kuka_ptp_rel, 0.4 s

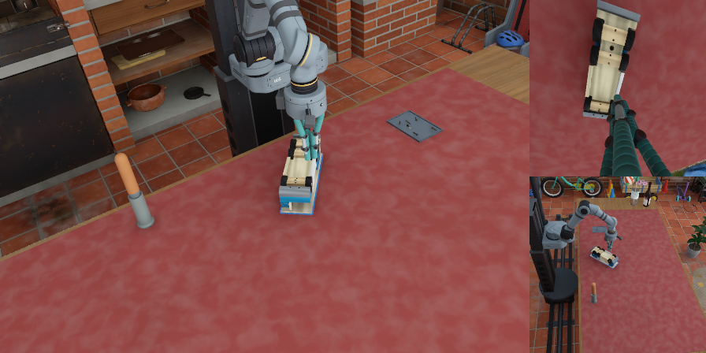R joints 39 -33 24 104 -16 61 140, 535 -137 130, 0 0 -100, -30 95 0, 5. Torso joints 677. Base. Camera 1435 -639 906, -72 29 -63, 46 88 -13

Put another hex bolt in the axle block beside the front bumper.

PTP_REL {A1 -0.09, A2 6.83, A3 4.05, A4 -2.82, A5 0.42, A6 -1.50, A7 18.15}
GRIP(0.0)
